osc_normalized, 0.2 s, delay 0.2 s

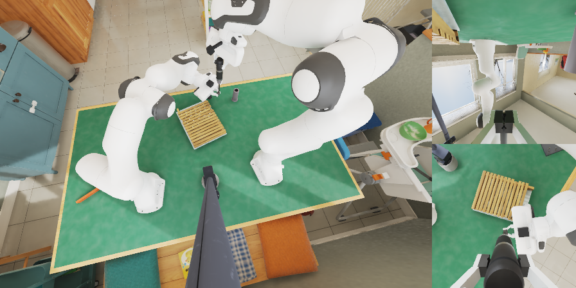R 510 -159 365, -22 34 -91, 84 54 0, 36. L 518 -153 140, -76 -64 -8, 64 -77 0, 3. Camera -105 -11 887, 35 -7 -93, -21 -98 0

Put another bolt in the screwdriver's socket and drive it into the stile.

[0.003, 0.000, -0.014, 0.000, 0.000, 0.000, 1.00, 0.000, 0.000, 0.000, 0.000, 0.000, 0.000, 0.87]
